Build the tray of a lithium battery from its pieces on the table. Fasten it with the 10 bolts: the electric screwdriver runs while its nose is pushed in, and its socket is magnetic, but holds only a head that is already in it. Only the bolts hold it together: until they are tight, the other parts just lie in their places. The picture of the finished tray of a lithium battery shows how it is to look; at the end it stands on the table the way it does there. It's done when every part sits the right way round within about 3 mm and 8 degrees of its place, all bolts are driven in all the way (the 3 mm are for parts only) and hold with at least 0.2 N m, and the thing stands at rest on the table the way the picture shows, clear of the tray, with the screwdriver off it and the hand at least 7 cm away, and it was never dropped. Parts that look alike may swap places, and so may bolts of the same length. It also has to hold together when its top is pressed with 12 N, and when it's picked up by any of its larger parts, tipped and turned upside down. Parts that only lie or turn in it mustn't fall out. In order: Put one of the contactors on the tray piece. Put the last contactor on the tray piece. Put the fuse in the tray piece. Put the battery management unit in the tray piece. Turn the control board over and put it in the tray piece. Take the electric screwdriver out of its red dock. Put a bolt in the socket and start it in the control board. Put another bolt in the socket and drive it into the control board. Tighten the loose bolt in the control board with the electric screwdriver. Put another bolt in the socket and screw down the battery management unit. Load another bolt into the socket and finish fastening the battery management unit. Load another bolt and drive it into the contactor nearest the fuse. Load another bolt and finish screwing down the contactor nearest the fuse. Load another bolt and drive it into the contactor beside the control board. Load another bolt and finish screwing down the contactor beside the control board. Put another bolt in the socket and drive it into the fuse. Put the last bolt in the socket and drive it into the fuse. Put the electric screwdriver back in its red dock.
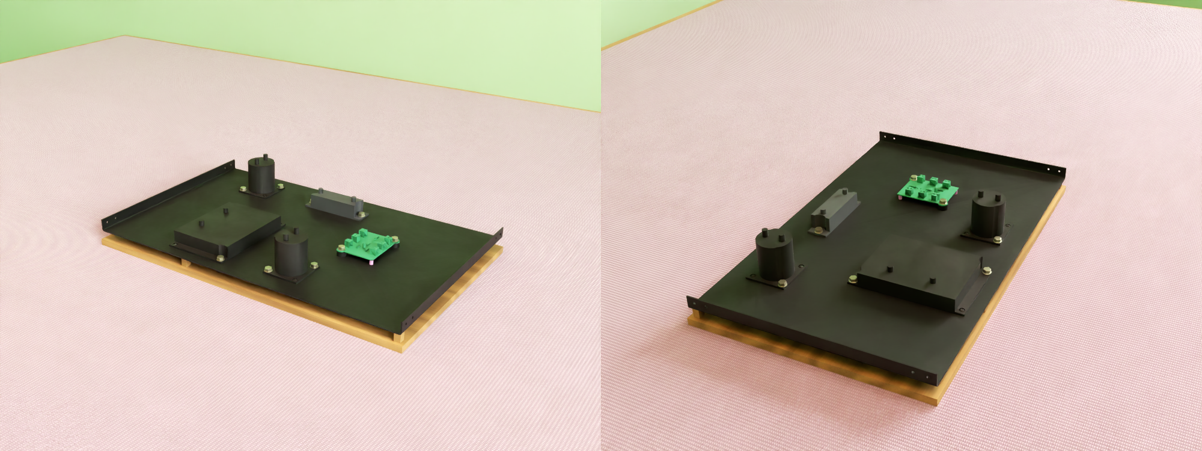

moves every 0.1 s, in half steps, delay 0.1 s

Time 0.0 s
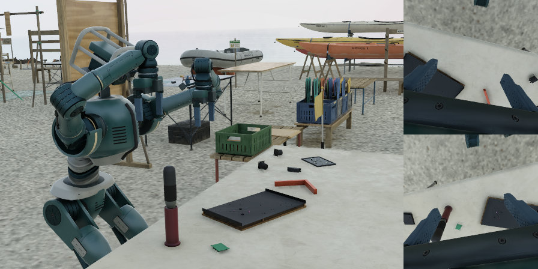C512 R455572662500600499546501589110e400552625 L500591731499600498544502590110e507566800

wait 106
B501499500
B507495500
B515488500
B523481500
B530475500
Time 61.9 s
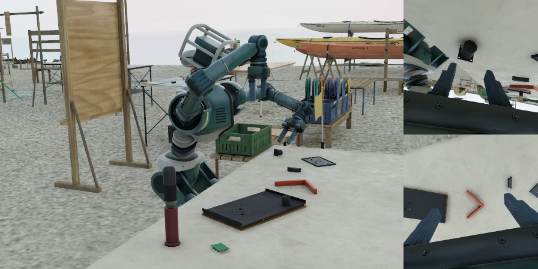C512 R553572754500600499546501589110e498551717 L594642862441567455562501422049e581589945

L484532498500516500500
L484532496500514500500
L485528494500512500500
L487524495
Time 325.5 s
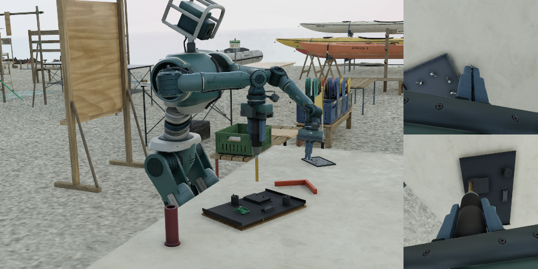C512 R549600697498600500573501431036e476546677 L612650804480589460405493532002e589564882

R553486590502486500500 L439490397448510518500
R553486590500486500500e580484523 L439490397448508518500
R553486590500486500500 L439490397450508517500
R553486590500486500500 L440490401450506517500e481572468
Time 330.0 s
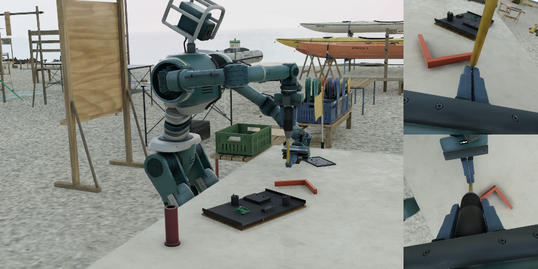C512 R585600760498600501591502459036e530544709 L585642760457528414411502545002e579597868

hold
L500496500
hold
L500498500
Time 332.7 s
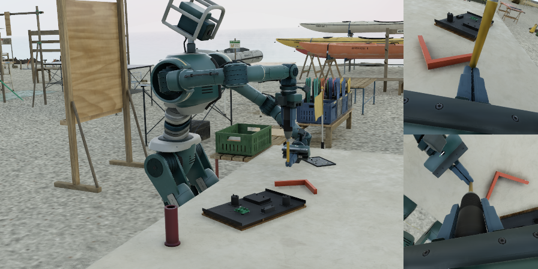C512 R585601760499600502553502415036e529543708 L585642759457528414411502545002e579596868

R502500502500538500500
R500498502500538500500
R500500502500538500500
R498500502500538500500
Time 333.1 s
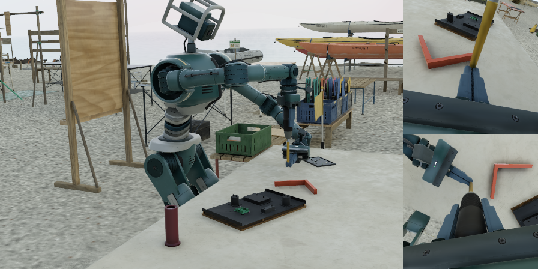C512 R585601760499600501528502404036e530543709 L585642759457528414411502545001e579596868

R498500502500538498500
R498500500500538500500
R498500498500538500500
R500500498500538500500
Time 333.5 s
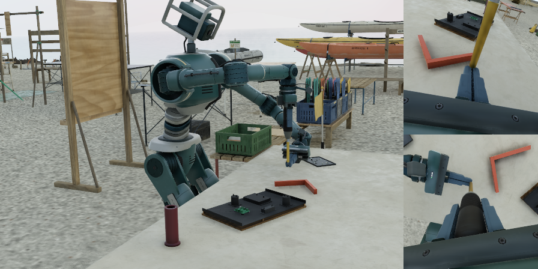C512 R585601760500600501501501400036e530543709 L585642759457528414411502545001e579596868

R500500498500538500500
R500500500500538500500
R500500500500536500500
R500500500500526500500
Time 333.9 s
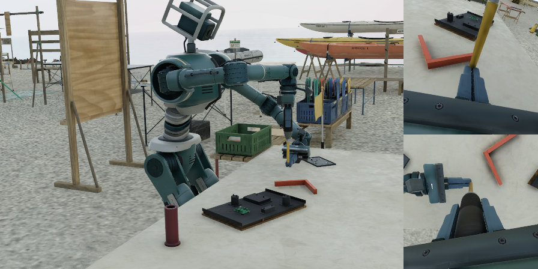C512 R585601760500600502473501404036e529542709 L585642759457528414411502545002e579596868

hold
hold
hold
Re502530498
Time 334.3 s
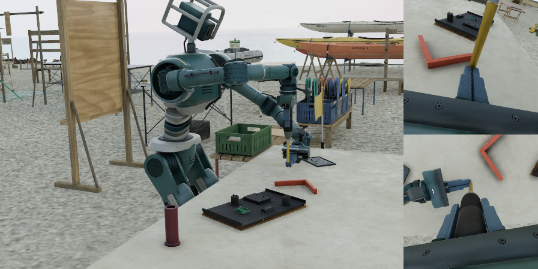C512 R585601759500600502462501407036e529542709 L585642759457528414411502545001e579596868

hold
hold
hold
hold
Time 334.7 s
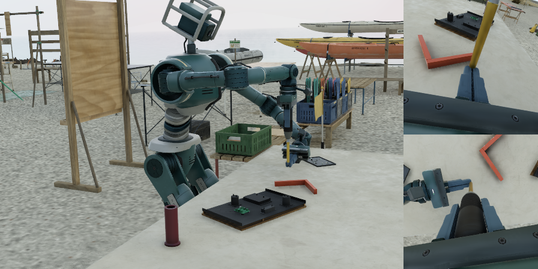C512 R585601760500600501462501407036e530546708 L585642759457528414411502545001e580597868

hold
L500500500
L500500500500500500514
L500500500500500500506
R500496502
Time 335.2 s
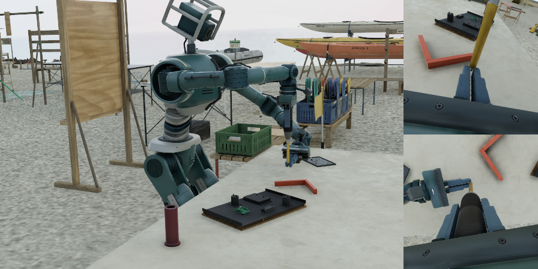C512 R585601760500600502462501407036e530546708 L585642759457528414411502545009e580597868

R500482502
R500470502
R500464500
R500468500
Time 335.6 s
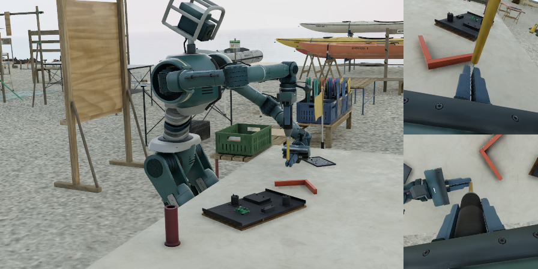C512 R585598760500600501462501407036e530545709 L585642759457528414411502545005e580597868

R500478500
R500490500
hold
hold
hold
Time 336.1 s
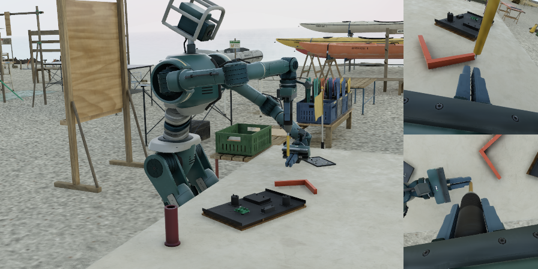C512 R585594760500600501462501407036e529543709 L585642759457528414411502545005e580597868

hold
hold
hold
hold
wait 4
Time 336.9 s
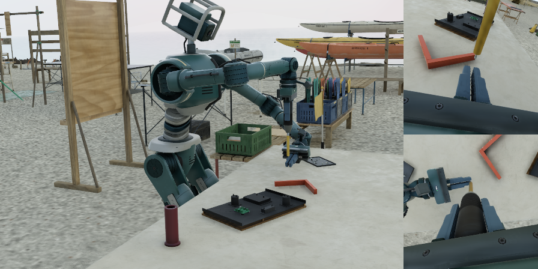C512 R585594760500600501462501407036e529543709 L585642759457528414411502545005e580597868

hold
hold
hold
hold
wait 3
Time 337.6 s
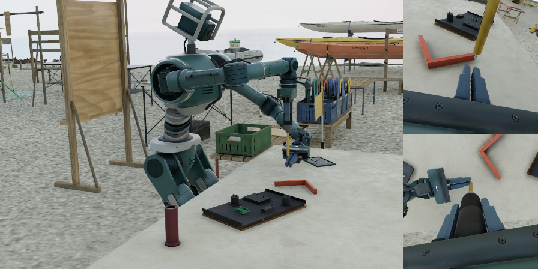C512 R585594760500600501462501407036e529543709 L585642759457528414411502545005e580597868

hold
hold
hold
hold
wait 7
